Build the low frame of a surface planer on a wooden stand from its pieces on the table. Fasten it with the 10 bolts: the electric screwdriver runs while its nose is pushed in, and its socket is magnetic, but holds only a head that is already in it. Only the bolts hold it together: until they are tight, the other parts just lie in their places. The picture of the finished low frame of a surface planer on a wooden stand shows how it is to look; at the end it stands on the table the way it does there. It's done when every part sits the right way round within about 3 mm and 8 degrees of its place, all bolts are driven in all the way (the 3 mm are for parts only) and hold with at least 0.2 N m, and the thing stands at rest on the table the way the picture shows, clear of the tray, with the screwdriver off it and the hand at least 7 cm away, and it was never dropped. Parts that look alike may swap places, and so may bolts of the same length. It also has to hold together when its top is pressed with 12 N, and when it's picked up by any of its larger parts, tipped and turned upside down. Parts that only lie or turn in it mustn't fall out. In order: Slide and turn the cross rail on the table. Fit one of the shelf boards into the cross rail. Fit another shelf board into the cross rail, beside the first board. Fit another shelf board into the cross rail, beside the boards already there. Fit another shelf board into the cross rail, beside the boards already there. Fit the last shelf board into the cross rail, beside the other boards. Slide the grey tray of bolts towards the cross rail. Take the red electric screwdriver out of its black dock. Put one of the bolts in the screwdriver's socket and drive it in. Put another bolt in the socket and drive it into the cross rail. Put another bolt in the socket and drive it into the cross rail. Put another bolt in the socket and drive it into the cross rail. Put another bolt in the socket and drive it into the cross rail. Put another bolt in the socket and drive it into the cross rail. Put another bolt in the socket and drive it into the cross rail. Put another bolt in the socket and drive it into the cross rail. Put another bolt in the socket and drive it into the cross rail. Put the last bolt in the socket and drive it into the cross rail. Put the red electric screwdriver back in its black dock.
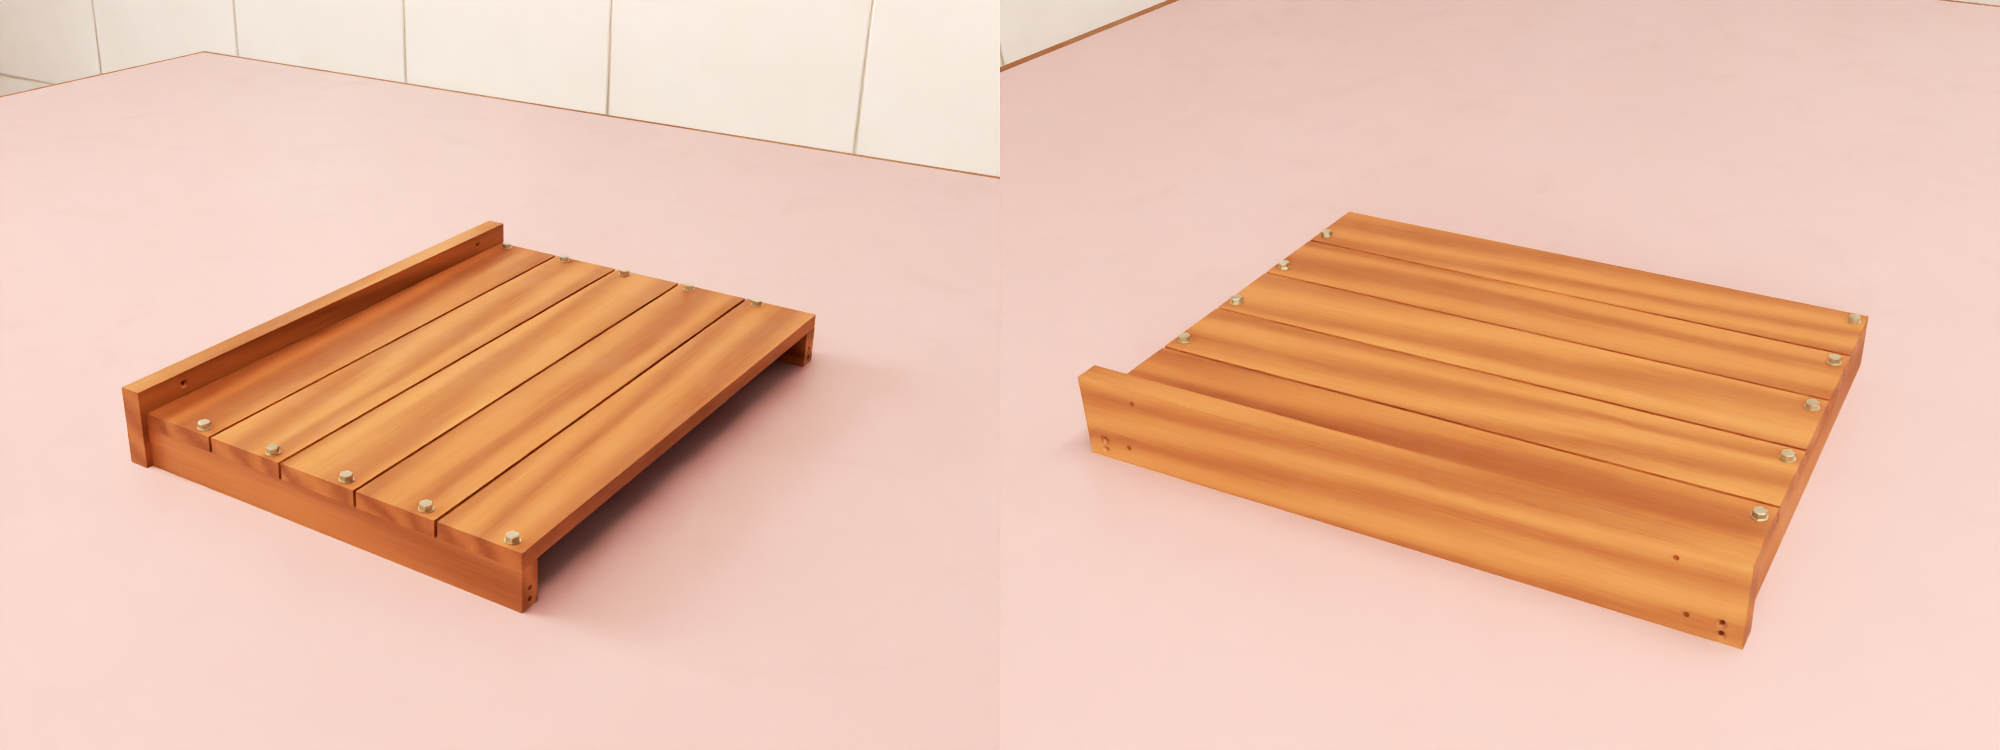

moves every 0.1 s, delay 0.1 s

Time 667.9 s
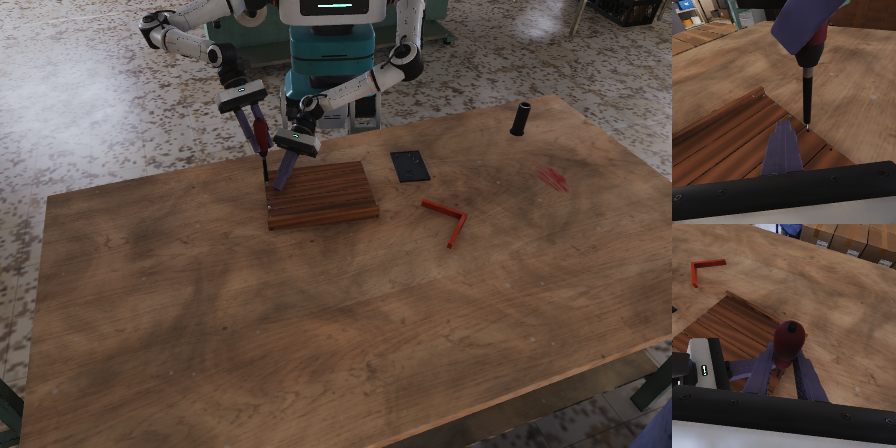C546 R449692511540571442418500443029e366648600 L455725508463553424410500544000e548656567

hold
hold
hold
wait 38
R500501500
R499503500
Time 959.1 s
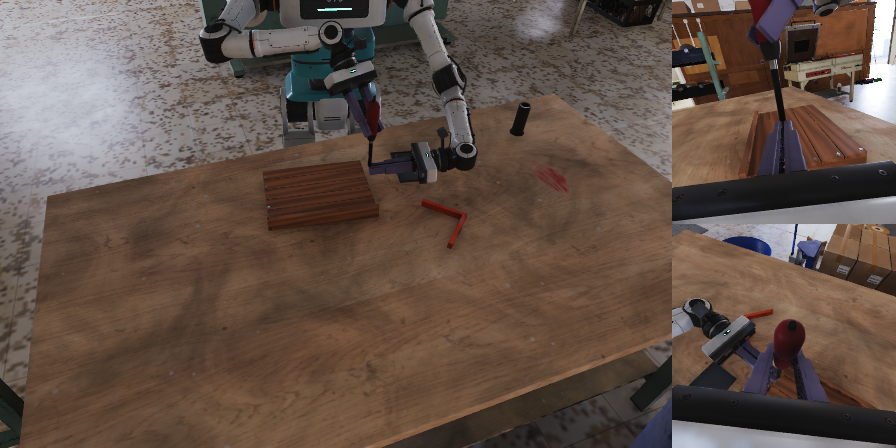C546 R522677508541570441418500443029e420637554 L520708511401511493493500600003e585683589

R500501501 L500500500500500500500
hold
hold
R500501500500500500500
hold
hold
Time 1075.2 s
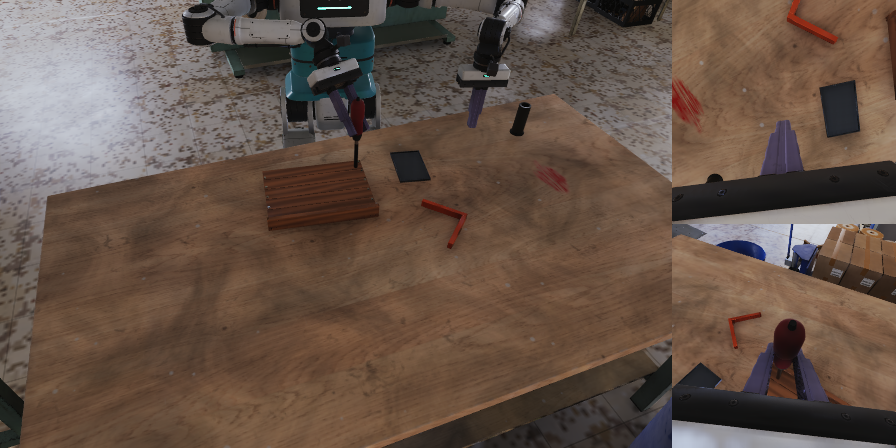C546 R512672501541569440418500443029e411628556 L598694544499600495400498494000e629636615

L507497502
hold
L500500500
hold
hold
hold
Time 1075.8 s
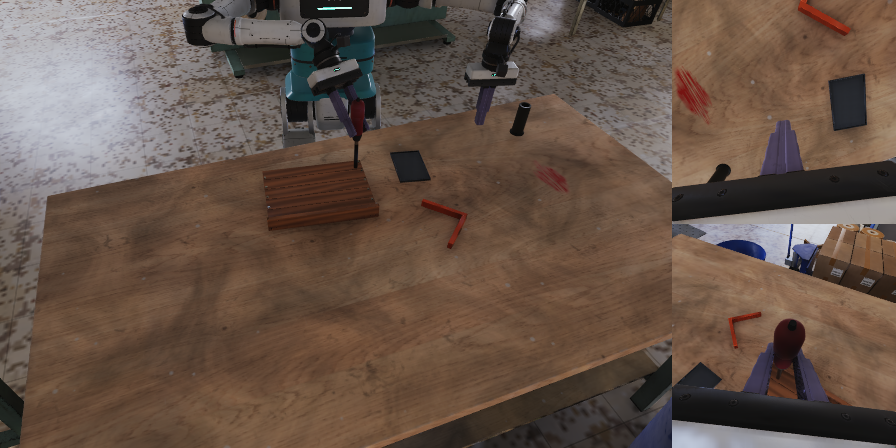C546 R512672501541569440418500443029e411628556 L602693545500600500400500493000e629635615

hold
R501499501 L501500501 B500500503
R504499501500499500500 L503500504500499500500 B500500510
R511499502500498500500 L507500508500497500500 B500500519
R517499503500497500500 L511500512500497500500 B500500528
R519499505500496500500 L512500515500497500500 B500500537
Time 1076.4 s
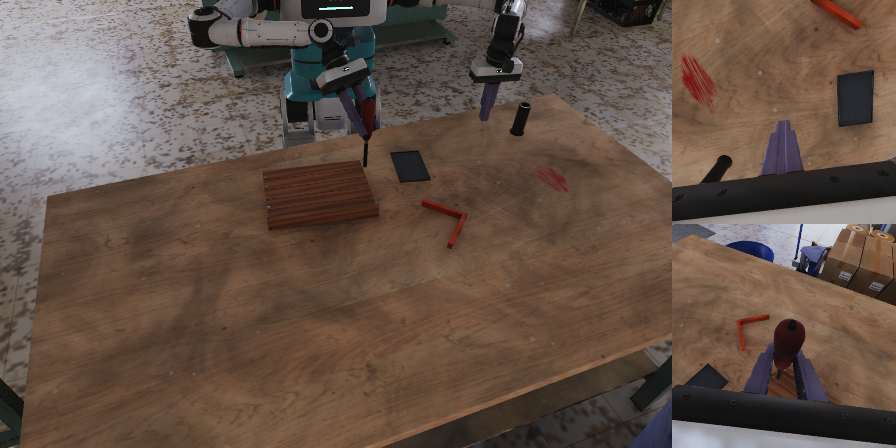C546 R521672502545569443421501438029e415628553 L608693552500600500401500486000e631635621

R519499505500496500500 L512500516500496500500 B500500545
R518499506499497500500 L511500516500496500500 B500500552
R516499506499497500500 L509500516500496500500 B500500558
R514499506500497500500 L507500515501497500500 B500500564
R513499507500497500500 L506500514501497500500 B500500569
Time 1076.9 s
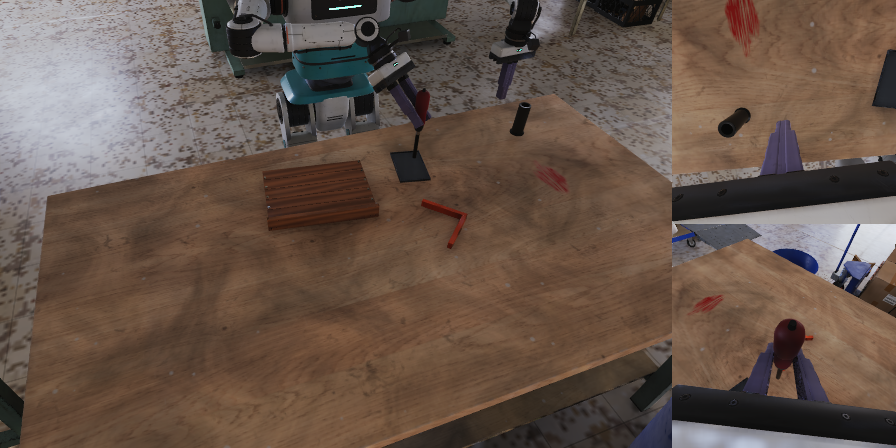C546 R558672515558569457440500420029e441627540 L629693586500600500408500461000e633633656

R511499507500497500500 L505500512500497500500 B500500574
R509499507 L503500511 B500500577
R506499506500498499500 L501499509500499500500 B500500579
R504499504 L501499506500499500500 B500500579
R502499502 L500500503500499500500 B500500579
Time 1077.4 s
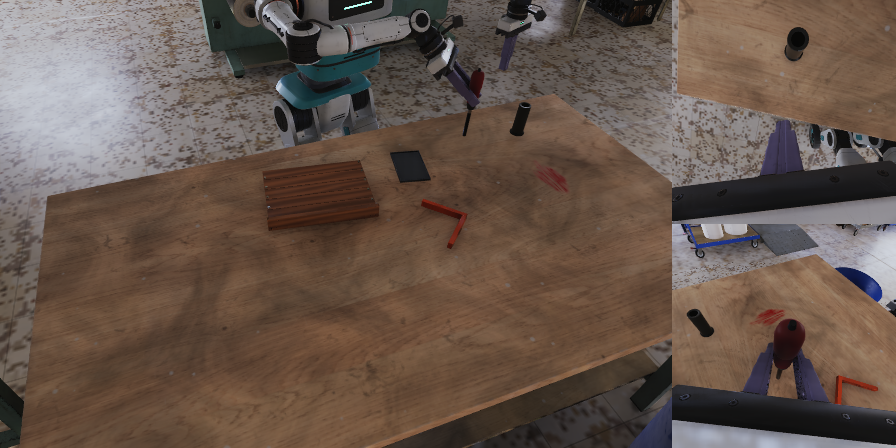C546 R598672543569569479470500404029e478628531 L641693634500600500426500433000e622632701

B500500579
B500500577
R498499498 L500500498 B500500573
R496499495500501500500 L501499494500501500500 B500500569
R495499492500502500500 L502499492500502500500 B500500564
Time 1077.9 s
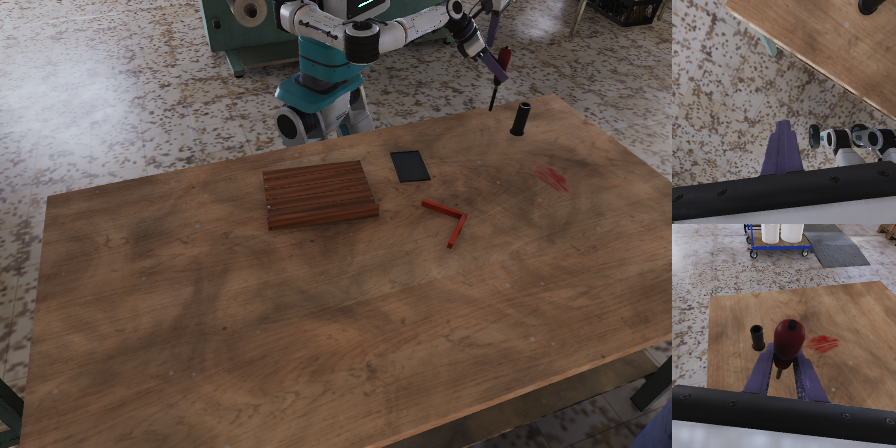C546 R624672578573569500499500400029e513628531 L639693677500600500449500414000e600632737

R495499491 L502500490500502500500 B500500558
R495499489500502500500 L503500488500502500500 B500500551
R495499487500503500500 L504500486501503500500 B500500544
R494499485500503500500 L505499485501503500500 B500500536
R494500483500503500500 L506499484500503500500 B500500528
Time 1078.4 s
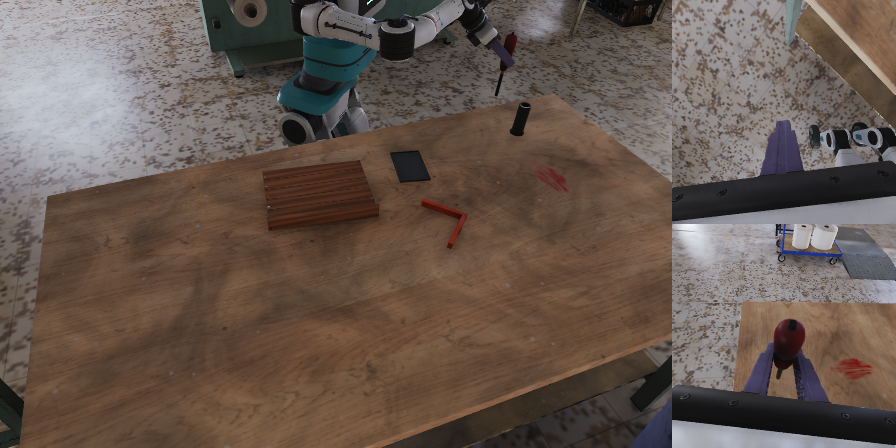C546 R633672600571569511515500401029e535627535 L632693699500600500463500407000e583634754

R494499483500504500500 L507500483500504500500 B500500519
R494499481500504500500 L507500482500504500500 B500500510
R494499481500504500500 L507500481500504500500
R494500483500503500500 L506500483500503500500
R496499489500502500500 L504500489500502500500
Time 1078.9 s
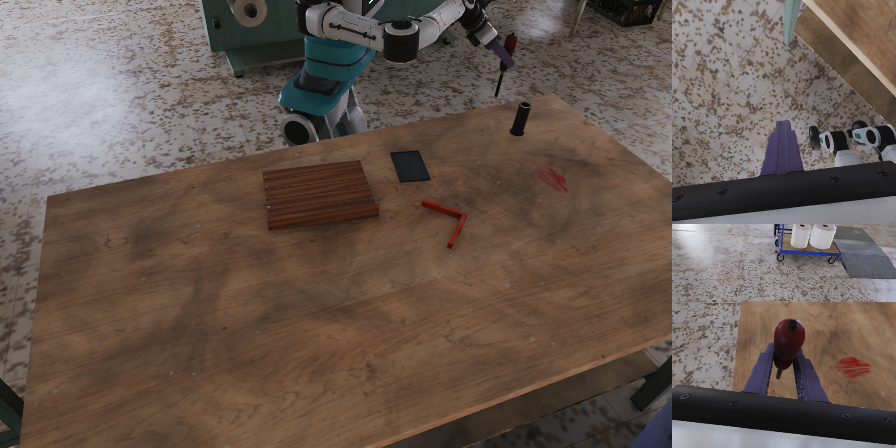C546 R632672597572569510513500401029e537627533 L634693696500600500461500408000e584635753

R498499495 L502500495
R499499498
hold
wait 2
L500500500500501500500
hold
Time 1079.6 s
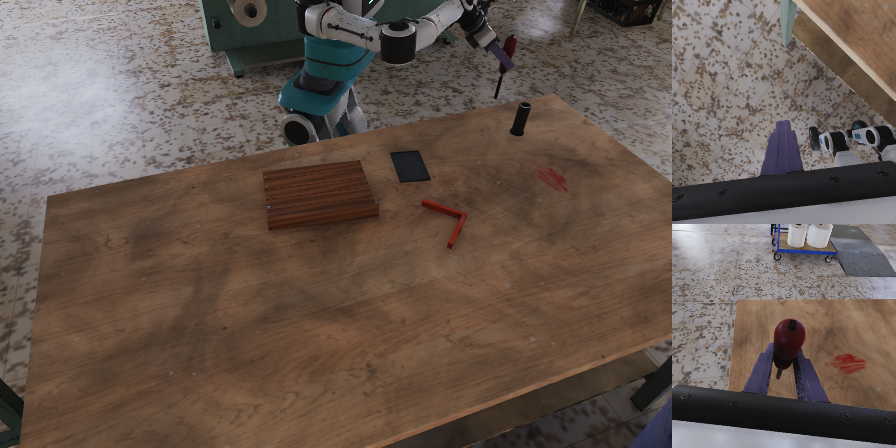C546 R631672594572569509512500401029e535627531 L634693694500600500460500408000e586636751

L500500500500499500500
hold
hold
hold
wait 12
R504499500
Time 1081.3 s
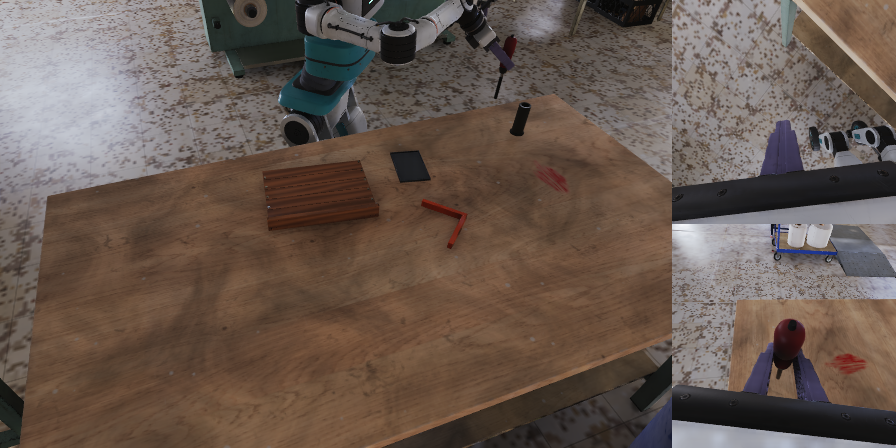C546 R631672594572569509512500401029e535627531 L634693694500600500460500408000e586636751

R510499501
R518500501500501500500
R525500500
R532500500500502499500
R537499500500502499500
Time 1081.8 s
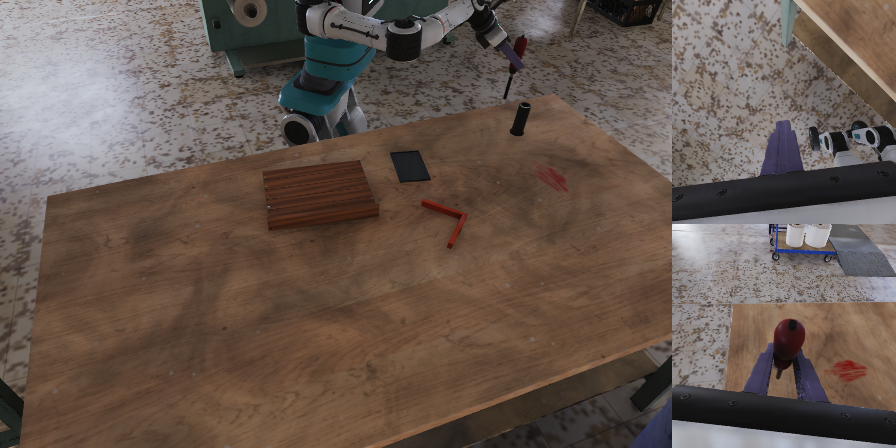C546 R641672594571570508510500401029e539628535 L634693694500600500460500408000e586636751

R535498502
R529497503500501499500
R520498503500502499500
R512499502
R506499501
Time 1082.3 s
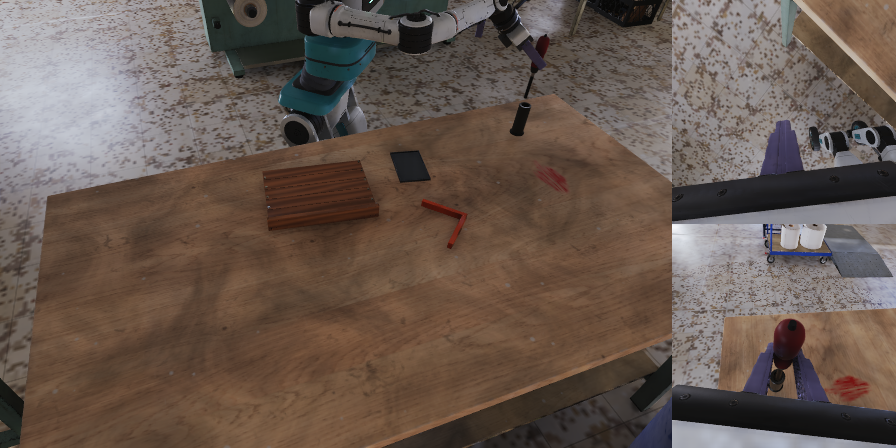C546 R657672595572569506507500400029e547628546 L635693694500600500460500408000e586636751

hold
hold
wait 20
R500500500
R500502501
R500506501
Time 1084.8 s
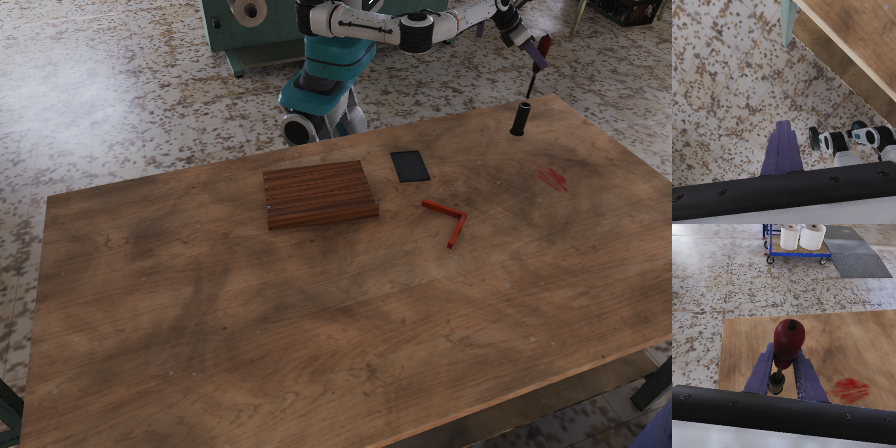C546 R658672595572569506507500400029e548628547 L634693694500600500460500408000e586636751

R500510500
R499515499
R499519498
R500522499
R501524500
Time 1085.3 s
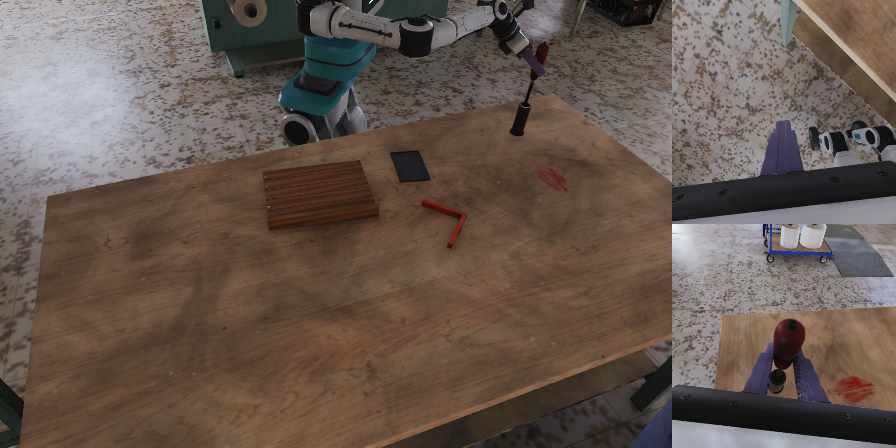C546 R658679595572569506507500400029e548632547 L634693694500600500460500408000e586636751

R501524502
R500525501
R500524500
R500522499
R500518499
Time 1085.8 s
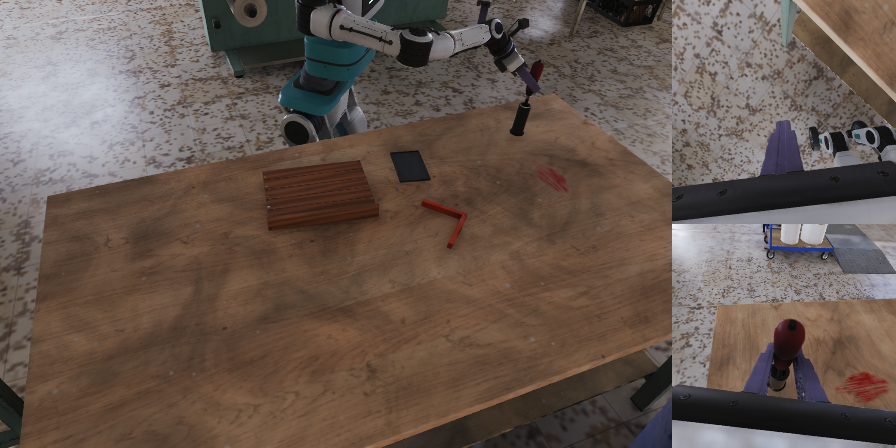C546 R658693595572569506507500400029e548639548 L634693694500600500460500408000e586636751

R499514500
R499511500
R499509500
R499507499
R500506499
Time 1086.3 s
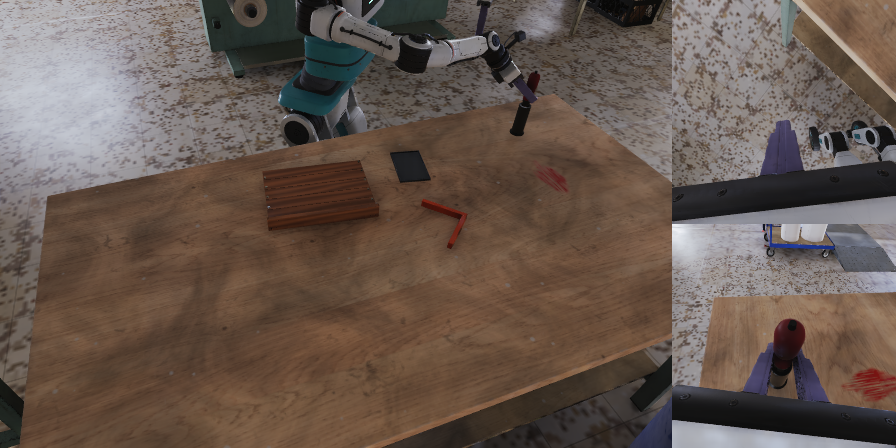C546 R658701595572569506508500400029e548643549 L634693694500600500460500408000e586636751

R500504499
R499502500
R499501500
hold
hold
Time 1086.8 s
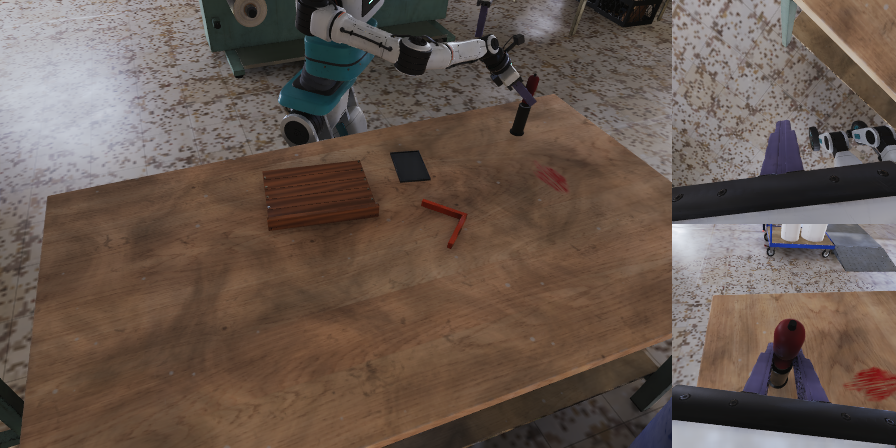C546 R658703595572569506508500400029e548644549 L634693694500600500460500408000e586636751

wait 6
R500500500500500500540 L500500500500500500540
R500500500500500500540 L500500500500500500540
R500500499500500500540 L500500500500500500540
R500500500500500500529 L500500500500500500540
L500500500500500500540
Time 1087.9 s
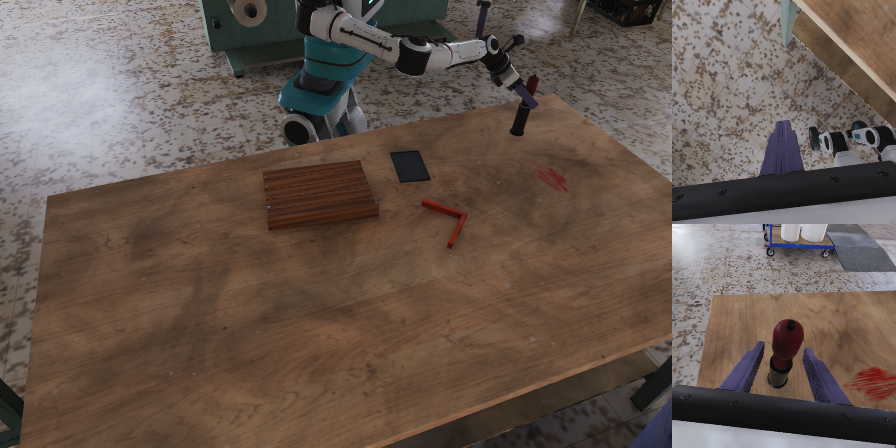C546 R658703595572569506508500400069e548644549 L634693694500600500460500408010e586636751

L500500500500500500539
hold
hold
hold
R498498500
R495494500
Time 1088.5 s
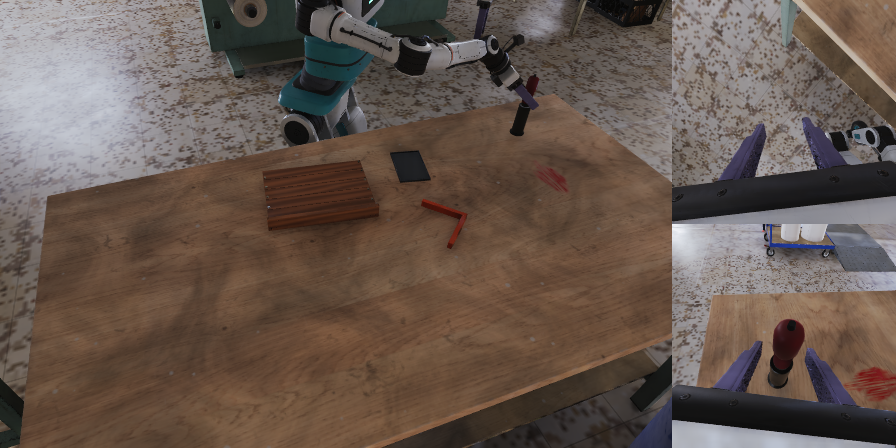C546 R658704595572569506508500400070e548644549 L634693694500600500460500408060e586636751

R491488498
R486483498
R481479499
R478476500
R478476500
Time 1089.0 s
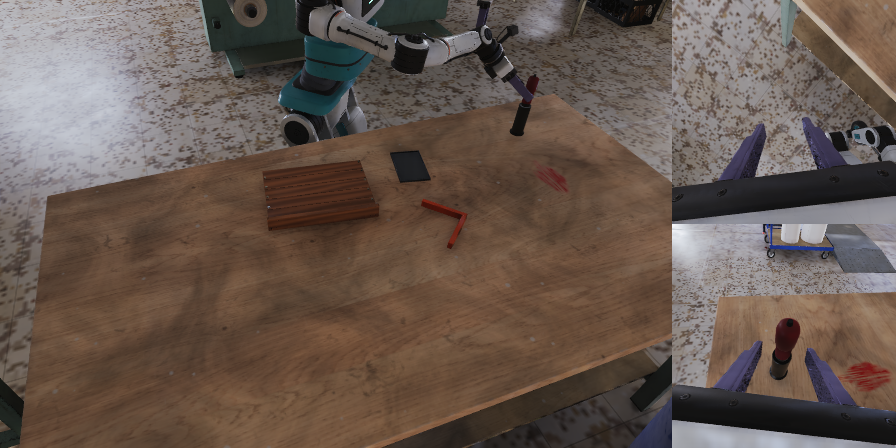C546 R650695595573569506507500400070e545640543 L634693694500600500460500408060e586636751

R481478500
R485483499
R490489499
R495494499
hold
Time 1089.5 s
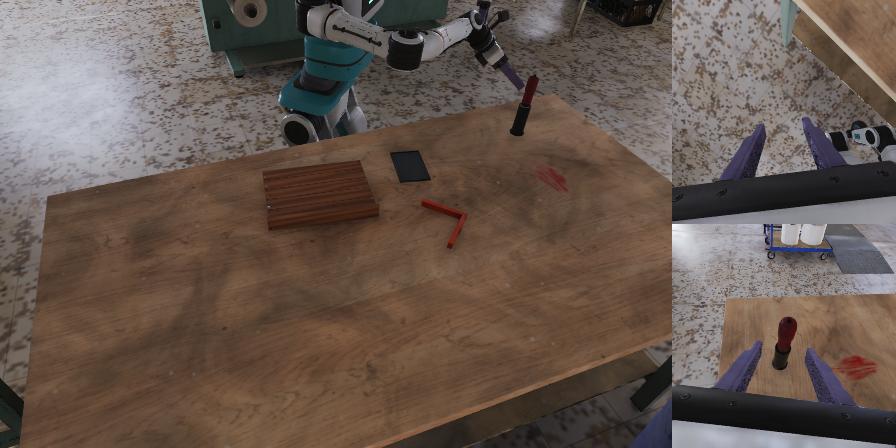C546 R642685594572569506508500400070e541635537 L634693694500600500460500408060e586636751

R500499500
hold
hold
hold
hold
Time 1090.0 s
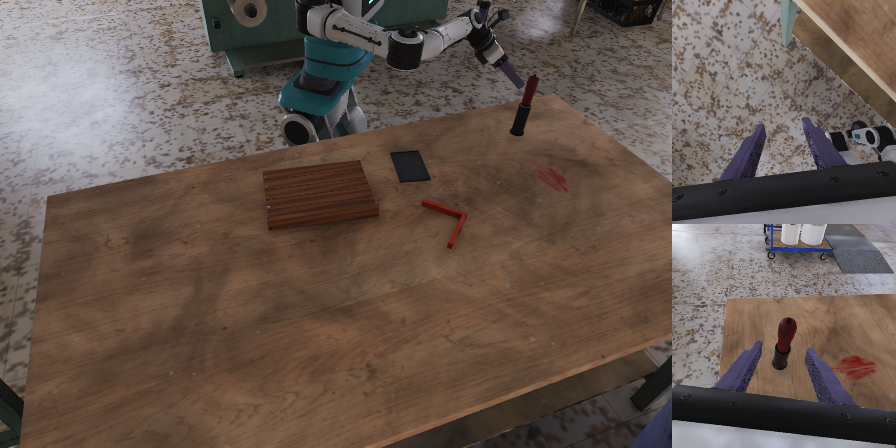C546 R642685594572569506508500400070e541634536 L634693694500600500460500408060e586636751

hold
hold
hold
hold
hold
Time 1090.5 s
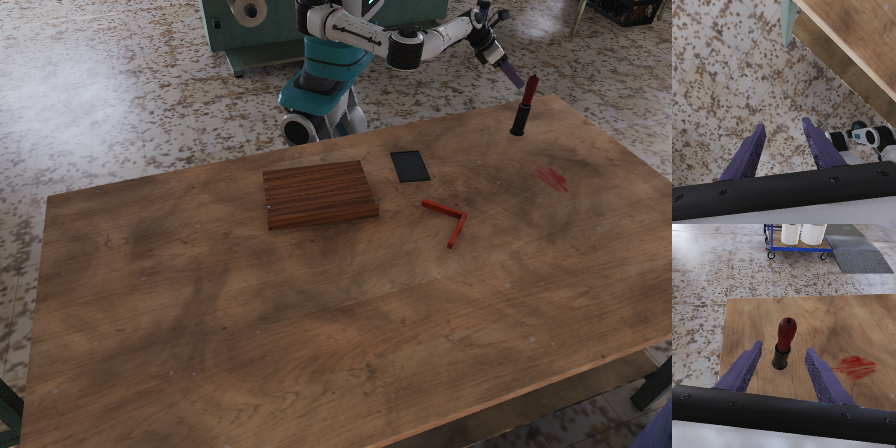C546 R642685594572569506508500400070e541634537 L634693694500600500460500408060e586636751

done
